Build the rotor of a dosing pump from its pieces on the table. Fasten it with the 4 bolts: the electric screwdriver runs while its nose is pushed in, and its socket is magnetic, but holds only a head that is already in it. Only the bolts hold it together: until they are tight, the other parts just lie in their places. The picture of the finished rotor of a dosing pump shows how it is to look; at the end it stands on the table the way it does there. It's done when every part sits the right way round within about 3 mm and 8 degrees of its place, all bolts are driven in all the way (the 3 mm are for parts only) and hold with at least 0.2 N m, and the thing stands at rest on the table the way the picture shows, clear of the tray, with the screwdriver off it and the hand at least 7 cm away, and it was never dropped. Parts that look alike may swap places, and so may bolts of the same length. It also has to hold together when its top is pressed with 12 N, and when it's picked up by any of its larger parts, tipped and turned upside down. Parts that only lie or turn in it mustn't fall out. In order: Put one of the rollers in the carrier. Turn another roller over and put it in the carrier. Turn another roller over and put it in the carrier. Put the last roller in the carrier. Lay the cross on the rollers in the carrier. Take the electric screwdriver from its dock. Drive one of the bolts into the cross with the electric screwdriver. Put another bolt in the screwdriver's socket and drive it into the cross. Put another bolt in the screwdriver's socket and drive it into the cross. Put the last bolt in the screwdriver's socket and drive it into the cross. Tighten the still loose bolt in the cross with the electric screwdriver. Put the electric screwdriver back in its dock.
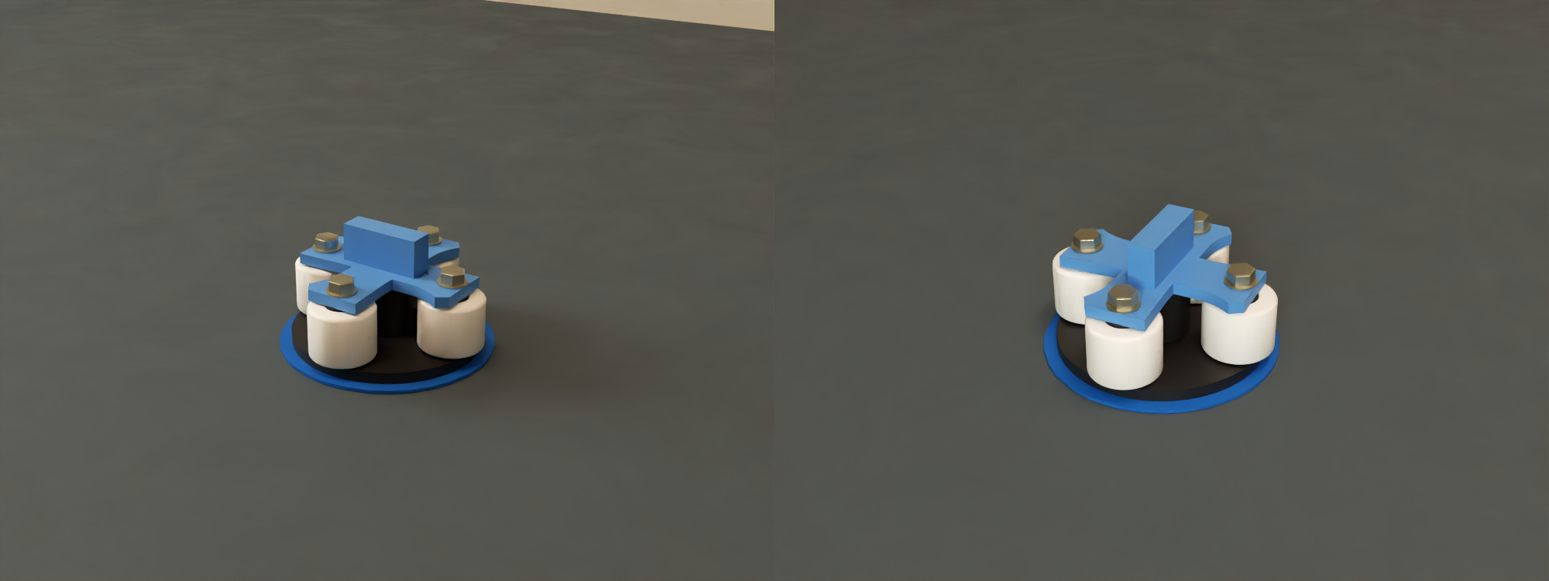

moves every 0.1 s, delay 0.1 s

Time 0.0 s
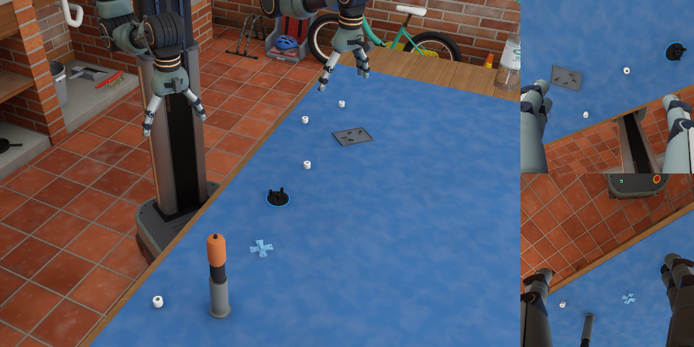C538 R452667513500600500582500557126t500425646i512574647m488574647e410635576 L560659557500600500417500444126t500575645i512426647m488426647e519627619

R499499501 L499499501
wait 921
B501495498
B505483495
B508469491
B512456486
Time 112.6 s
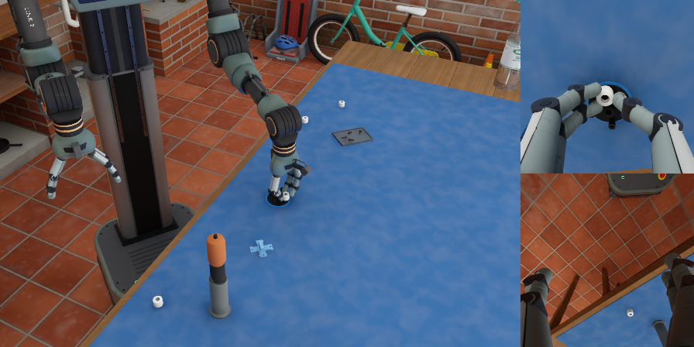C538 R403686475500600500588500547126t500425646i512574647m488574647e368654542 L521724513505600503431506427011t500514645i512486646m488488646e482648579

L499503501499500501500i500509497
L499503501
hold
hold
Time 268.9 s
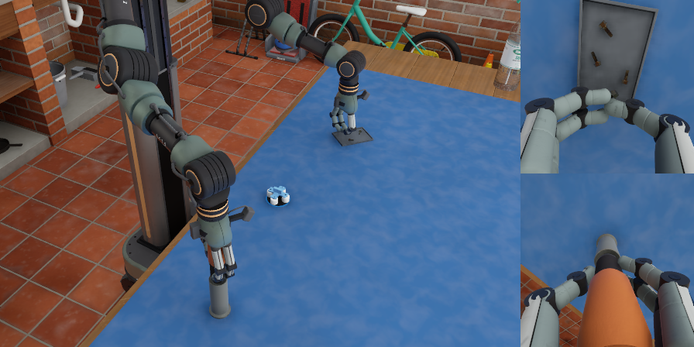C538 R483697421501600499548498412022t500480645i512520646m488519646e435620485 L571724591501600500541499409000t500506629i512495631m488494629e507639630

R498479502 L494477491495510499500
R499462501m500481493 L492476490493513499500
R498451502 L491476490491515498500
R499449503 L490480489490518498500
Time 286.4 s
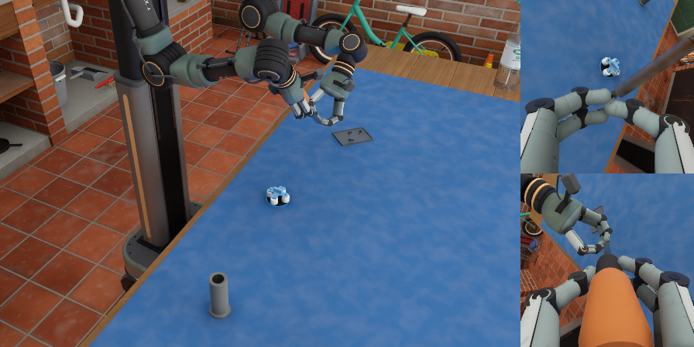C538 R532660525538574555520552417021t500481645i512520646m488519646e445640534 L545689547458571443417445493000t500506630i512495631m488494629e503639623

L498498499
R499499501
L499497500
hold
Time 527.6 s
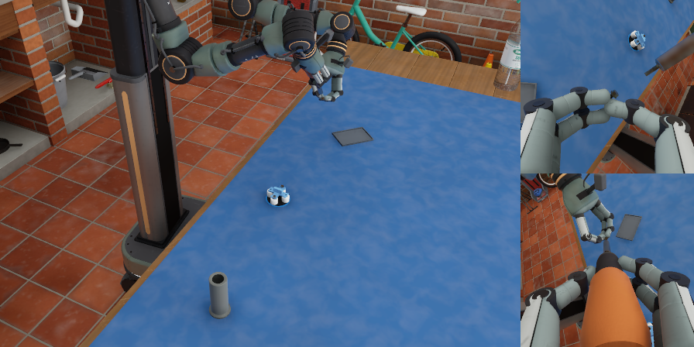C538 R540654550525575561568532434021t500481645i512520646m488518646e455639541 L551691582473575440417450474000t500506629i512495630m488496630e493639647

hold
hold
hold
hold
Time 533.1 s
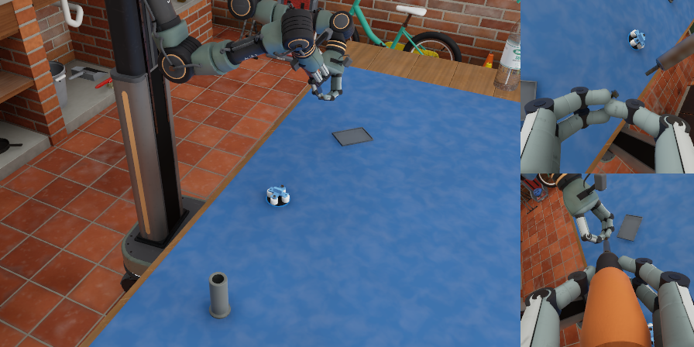C538 R539654551525575561568531433021t500481645i512520646m488518646e455639541 L551691584474575440417450474000t500506629i512495630m488496630e492639647

R479518477484500506500
R474523471481500507500
R471525468479499507500
R469528467478499508500
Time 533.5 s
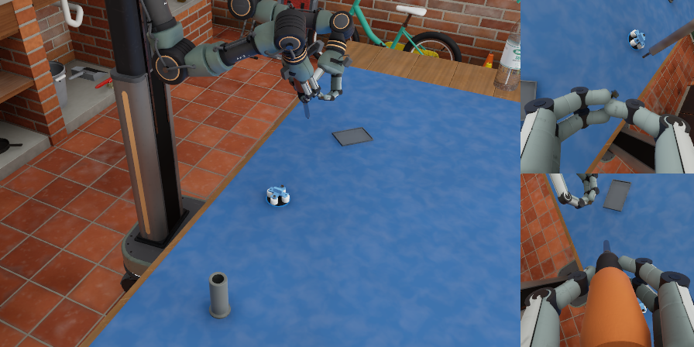C538 R530663540518589542566521428021t500481645i512520646m488518646e451640541 L551691584474575440417450474000t500506629i512495630m488496630e492639647

R470528468478500508500
R470529468478500508500
R471530469478500508500
R475529473481500507500
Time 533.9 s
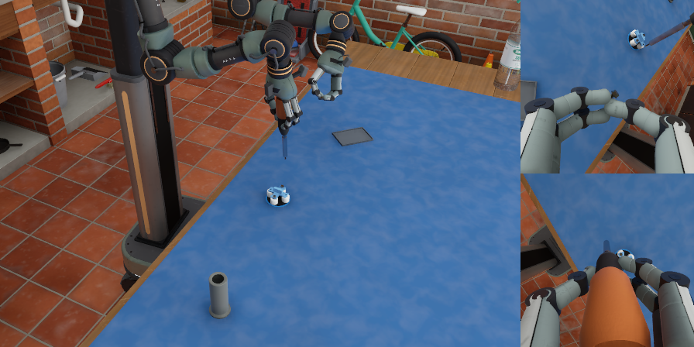C538 R518676526507599512565505424021t500481645i512520646m488518646e443642544 L551691584474575440417450474000t500506629i512495630m488496630e492639647

R484525482487500505500
R492520491493500502500m500483493
R498512498
hold
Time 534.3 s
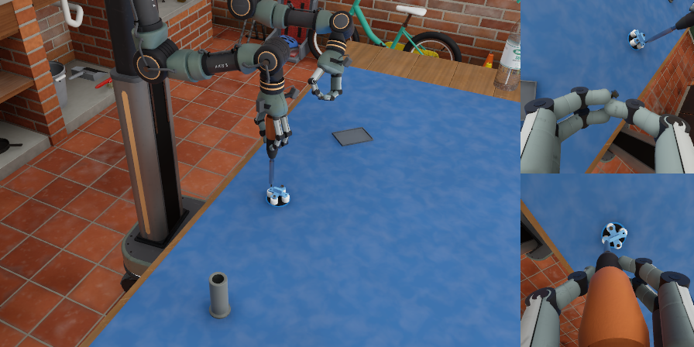C538 R512686519501600497565496424021t500481645i512520646m488518646e438643548 L550691584474575440417450474000t500506629i512495630m488496630e493639647

hold
hold
hold
hold
hold
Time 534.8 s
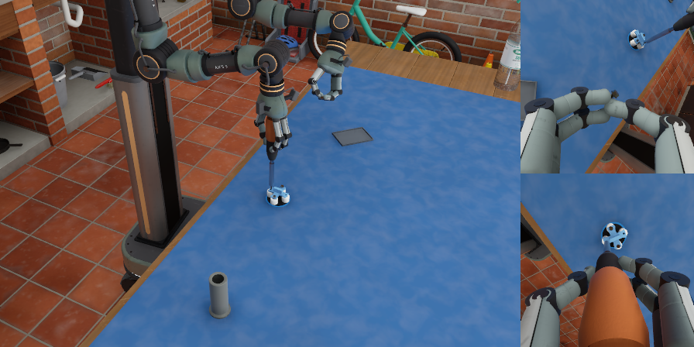C538 R512687519502600496565496424021t500481645i512520646m488518646e437643548 L551691584474575440417450474000t500506629i512495630m488496630e493639647

hold
hold
hold
hold
hold
hold
Li500503498
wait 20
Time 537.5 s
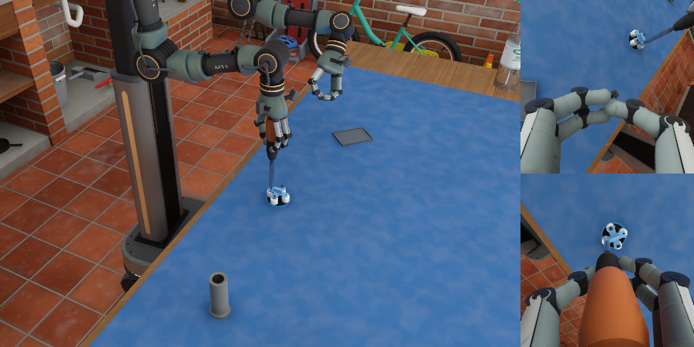C538 R512687519502600496565496424021t500481645i512520646m488518646e437643548 L551691584474575440417450474000t500506629i512495630m488496630e493639647

hold
hold
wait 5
R498498501
R498499502
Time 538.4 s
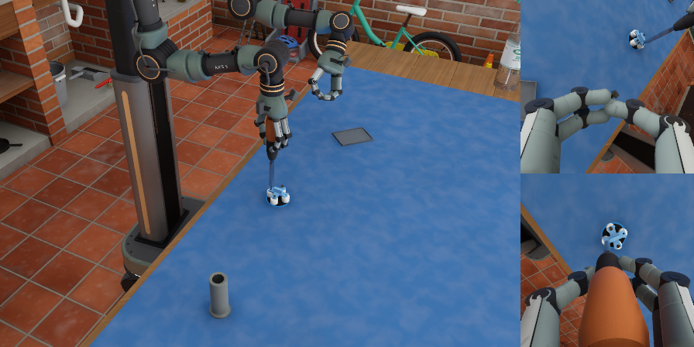C538 R512687519502600496565496424021t500481645i512520646m488518646e437643548 L551691584474575440417450474000t500506629i512495630m488496630e493639647

R498499502
R498499502
R498499501
hold
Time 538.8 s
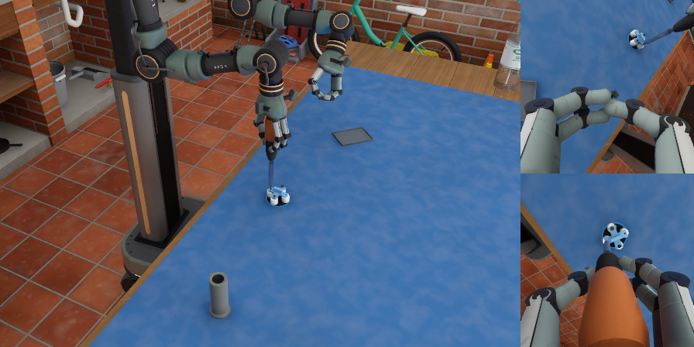C538 R511687519502600496565496424021t500481645i512520646m488518646e437643549 L551691584474575440417450474000t500506629i512495630m488496630e493639647

R499499500
Ri500479492
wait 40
R500499501
hold
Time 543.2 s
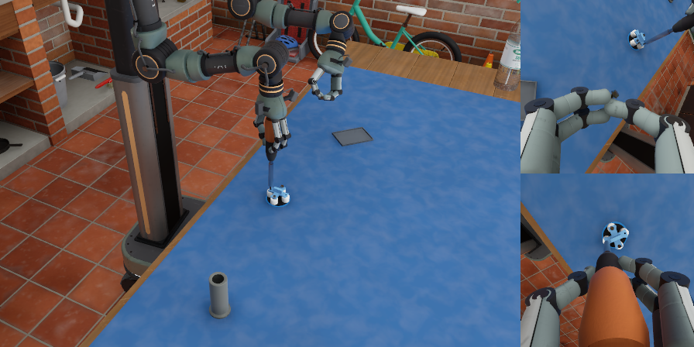C538 R511687519502600496565496424021t500481645i512520646m488518646e437643549 L551691584474575440417450474000t500506629i512495630m488496630e493639647

R500499501
R499499501
R499500501
hold
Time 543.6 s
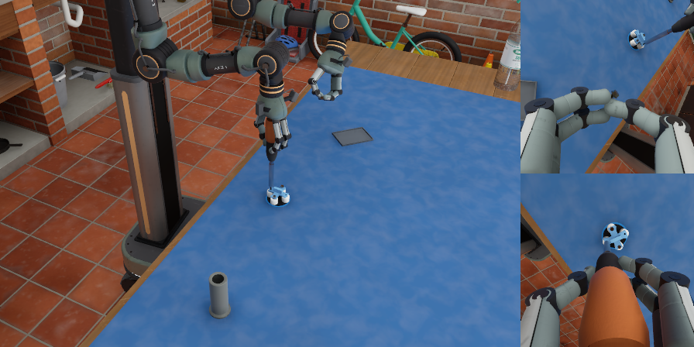C538 R512688519502600496565496424021t500481645i512520646m488518646e437643549 L551691584474575440417450474000t500506629i512495630m488496630e493639647

R499500501
R499500500
R499500500
R499500500
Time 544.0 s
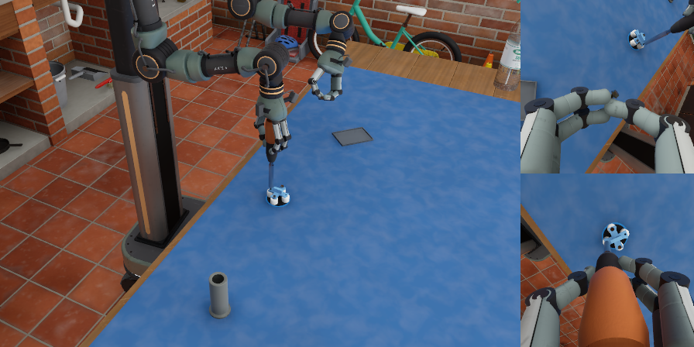C538 R512689519502600496565496424021t500481645i512520646m488518646e437643549 L551691584474575440417450474000t500506629i512495630m488496630e493639647

hold
R499500500
hold
R499500501
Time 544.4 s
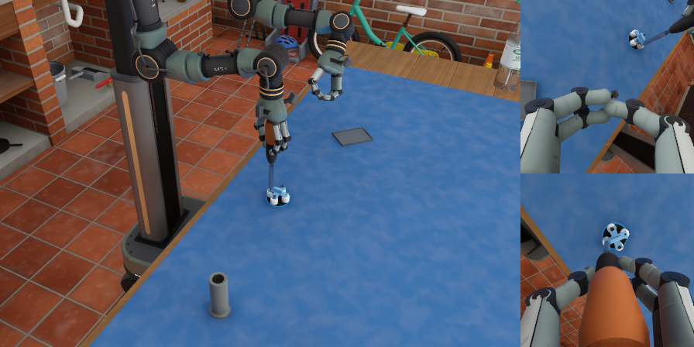C538 R512689519502600496565496424021t500481645i512520646m488518646e437643549 L551691584474575440417450474000t500506629i512495630m488496630e493639647

R499500501
R499501501
hold
R499498500
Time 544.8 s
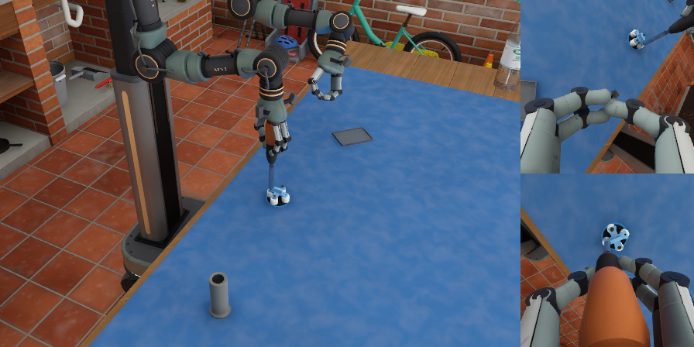C538 R512690519502600496565496424021t500481645i512520646m488517646e437643549 L550691584474575440417450474000t500506629i512495630m488496630e493639647

hold
hold
hold
R499498501
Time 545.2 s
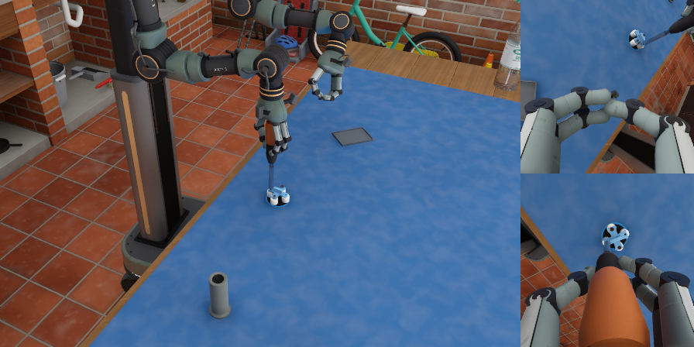C538 R512690519502600496565496424021t500481645i512520646m488517646e437643549 L551691583474575440417450474000t500506629i512495630m488496630e493639647

hold
hold
hold
hold
hold
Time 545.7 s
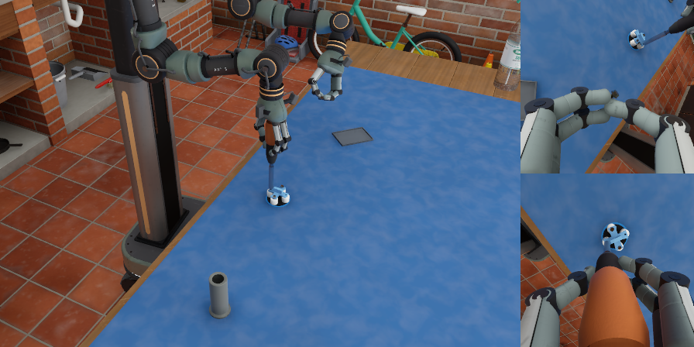C538 R512690519502600496565496424021t500481645i512520646m488517646e437643549 L551691584474575440417450474000t500506629i512495630m488496630e493639647

hold
hold
Lt500498500
hold
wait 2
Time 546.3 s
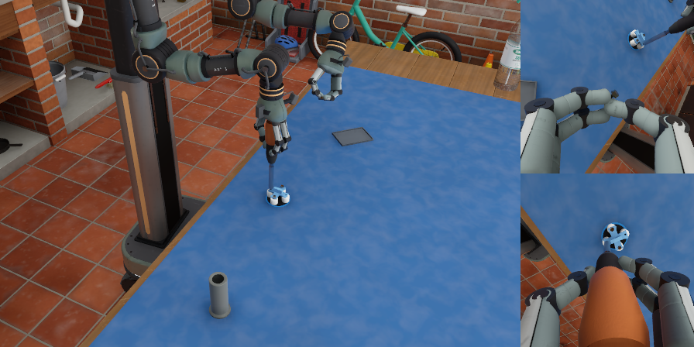C538 R512690519502600496565496424021t500481645i512520646m488518646e437643549 L551691584474575440417450474000t500505629i512495630m488496630e493639647

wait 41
Rm500484493
Rm500484494
hold
hold
hold
hold
hold
hold
Rt500524489
hold
hold
hold
hold
hold
hold
hold
hold
hold
R499499501
R498501501
R498503501
R498504500
R499505500
